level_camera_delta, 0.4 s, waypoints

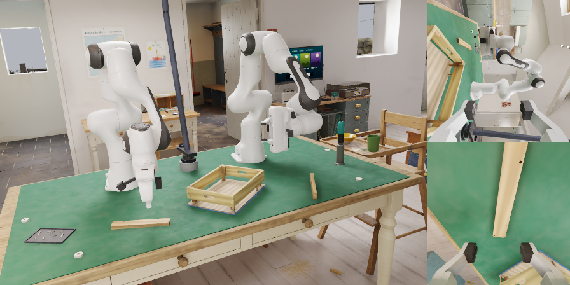R -274 543 1212, 0 100 0, -15 0 99, 60. L 189 371 1451, -91 0 -40, 0 -100 0, 60. Camera 650, -2 27 96, 100 6 0

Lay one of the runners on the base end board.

R489563507500515500500 L500500500
